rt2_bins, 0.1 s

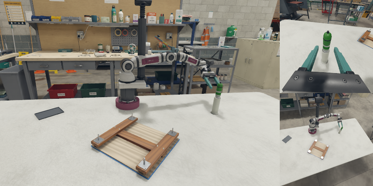R 137 564 930, 91 0 -41, 0 -100 0, 54. Camera 1093 -66 1278, -92 13 -36, 13 99 2

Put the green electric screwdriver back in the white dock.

1 128 128 128 128 128 128 83
